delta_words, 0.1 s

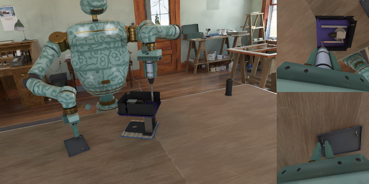R -364 506 859, 0 100 0, 49 0 -87, 14. L 37 251 931, -1 100 -2, -87 0 49, 36. Base. Camera 537, -3 34 94, 100 9 0

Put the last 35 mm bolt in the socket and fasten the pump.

R right 0 L right 1 up 17 near 1 tipaway 0 close 9 B500500500
